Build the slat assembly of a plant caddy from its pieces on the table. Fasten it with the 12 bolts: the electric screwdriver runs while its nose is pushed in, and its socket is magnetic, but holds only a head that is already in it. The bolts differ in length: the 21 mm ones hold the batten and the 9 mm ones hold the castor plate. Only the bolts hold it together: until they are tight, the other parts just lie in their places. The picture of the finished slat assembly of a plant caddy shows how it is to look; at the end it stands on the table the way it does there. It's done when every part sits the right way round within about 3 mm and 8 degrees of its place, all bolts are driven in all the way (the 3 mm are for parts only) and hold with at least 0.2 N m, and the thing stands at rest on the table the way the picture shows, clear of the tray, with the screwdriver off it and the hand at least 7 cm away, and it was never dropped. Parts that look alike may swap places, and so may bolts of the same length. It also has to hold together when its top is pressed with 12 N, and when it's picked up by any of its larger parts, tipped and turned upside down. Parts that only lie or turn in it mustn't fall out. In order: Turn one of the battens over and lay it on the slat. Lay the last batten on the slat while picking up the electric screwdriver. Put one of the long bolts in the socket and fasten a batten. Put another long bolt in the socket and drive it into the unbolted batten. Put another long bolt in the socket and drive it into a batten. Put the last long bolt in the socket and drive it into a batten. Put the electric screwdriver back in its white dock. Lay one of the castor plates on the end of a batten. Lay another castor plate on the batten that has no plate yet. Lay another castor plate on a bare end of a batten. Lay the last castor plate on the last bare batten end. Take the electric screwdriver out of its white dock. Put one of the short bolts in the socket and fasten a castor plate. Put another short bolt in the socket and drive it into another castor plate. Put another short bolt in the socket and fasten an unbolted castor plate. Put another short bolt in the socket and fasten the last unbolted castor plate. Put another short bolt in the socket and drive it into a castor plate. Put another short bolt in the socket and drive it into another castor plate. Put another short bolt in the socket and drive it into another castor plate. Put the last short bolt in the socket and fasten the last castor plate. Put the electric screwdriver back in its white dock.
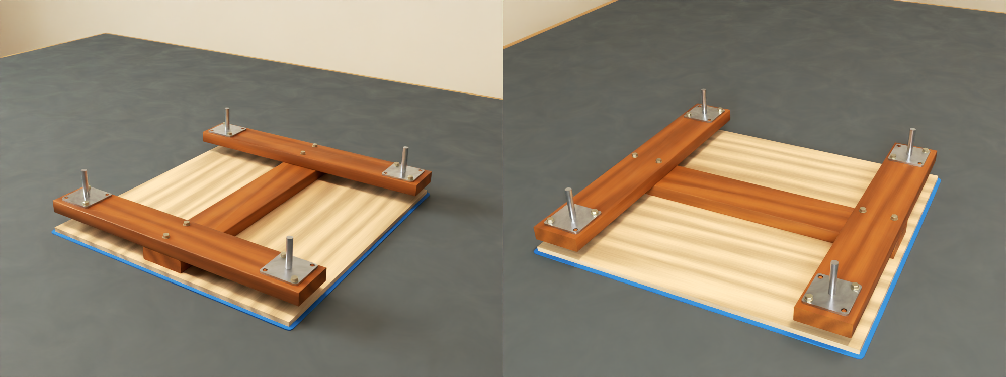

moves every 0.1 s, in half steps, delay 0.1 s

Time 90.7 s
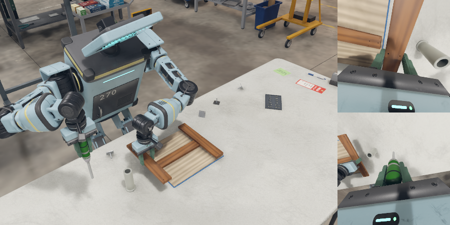C537 R411700458500600500422500438031e340672473 L461761503500600500420500439046e509707563

L500510500
hold
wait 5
L510504509e512496508
L523510522
L532516531
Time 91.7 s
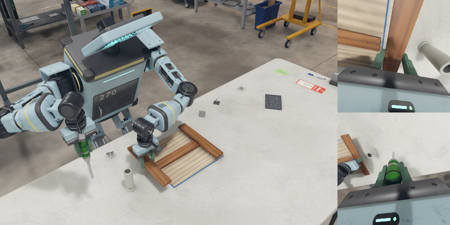C537 R411700458500600500421500438031e340672473 L461764503500600500420500440046e509709564

L539520537
L545522539
L543522538
L529524528
L514524515500498500500
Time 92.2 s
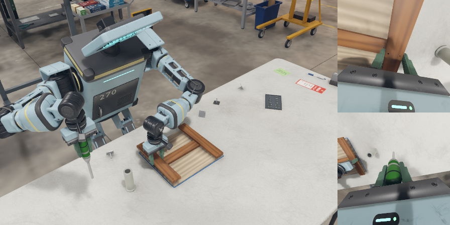C537 R411700458500600500422500438031e340672473 L472770513500600500420500440046e519712574

L505516506
hold
hold
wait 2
L500502500
L500506500
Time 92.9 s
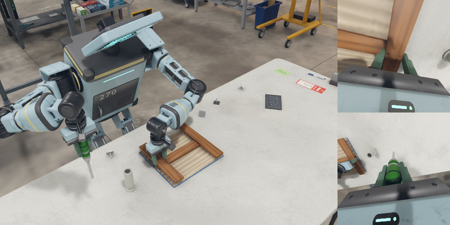C537 R411700458500600500422500438031e340672473 L474773515500600500421500439046e521714577

L500510500
L500510500
L500508500500502500500
hold
L500506500
